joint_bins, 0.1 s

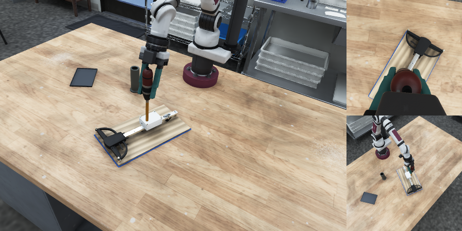R joints 0 22 102 -9 41 -15, 474 6 958, 35 2 -94, 6 -100 0, 32. Camera 1030 378 1448, -68 -33 -66, -50 86 8

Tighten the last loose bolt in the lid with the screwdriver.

132 124 131 128 129 126 71
